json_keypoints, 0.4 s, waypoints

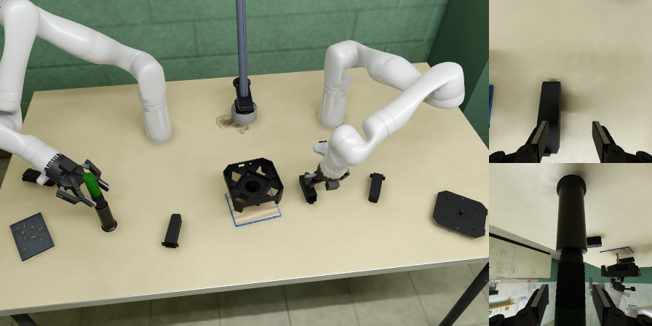R 466 -478 161, 44 76 -48, -86 50 0, 55. L 427 198 73, -40 -2 -91, -5 100 0, 55. Camera 1292 -143 1121, -68 7 -73, 12 99 -1
{"right": {"points": [412.8, -569.2, 219.2, 498.3, -497.4, 161.3, 433.1, -459.5, 161.1]}, "left": {"points": [475.2, 199.8, 183.0, 424.9, 235.0, 73.4, 428.5, 160.2, 73.3]}}

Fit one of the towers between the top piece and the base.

{"right": {"points": [412.7, -569.3, 219.3, 498.2, -497.5, 161.3, 433.0, -459.6, 161.2]}, "left": {"points": [443.8, 167.6, 165.4, 393.4, 202.3, 55.6, 397.1, 127.5, 55.8]}}
